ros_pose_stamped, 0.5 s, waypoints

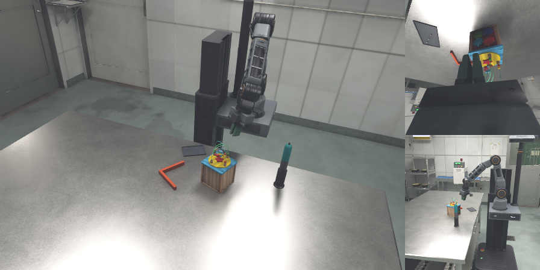R 62 -374 201, -18 -19 -96, 86 -50 -6, 6. Base. Camera 270 -1441 872, -27 80 -54, 94 35 5
pose: {position: {x: 0.0621, y: -0.3738, z: 0.2005}, orientation: {x: 0.857, y: 0.497, z: -0.128, w: 0.037}}
gripper: {position: 0.0060}
base: {forward: 0.0000, left: 0.0000, turn_left: 0.000}

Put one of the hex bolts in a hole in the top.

pose: {position: {x: 0.1046, y: -0.4404, z: 0.1699}, orientation: {x: 0.864, y: 0.445, z: -0.207, w: 0.111}}
gripper: {position: 0.0004}
